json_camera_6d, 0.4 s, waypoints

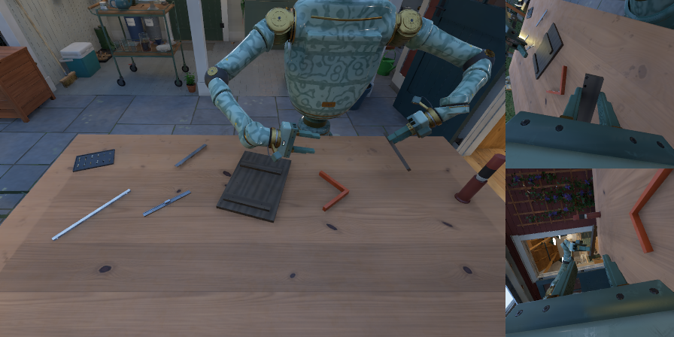R 206 -84 836, 99 12 11, -16 79 60, 48. L 529 -110 932, -73 49 48, 65 24 72, 29. Base. Camera 690, 1 -72 -69
{"right": {"position": [0.206, -0.084, 0.836], "rotation": [0.016, 0.606, -0.795, -0.161, 0.786, 0.597], "gripper": 0.048}, "left": {"position": [0.529, -0.110, 0.932], "rotation": [-0.241, -0.835, 0.495, 0.645, 0.243, 0.724], "gripper": 0.029}, "base": [0.000, 0.000, 0.000]}

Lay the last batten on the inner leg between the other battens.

{"right": {"position": [0.264, -0.101, 0.839], "rotation": [-0.012, 0.692, -0.722, -0.015, 0.722, 0.692], "gripper": 0.048}, "left": {"position": [0.417, -0.122, 0.897], "rotation": [-0.040, -0.784, 0.619, 0.297, 0.582, 0.757], "gripper": 0.000}, "base": [0.000, 0.000, 0.000]}
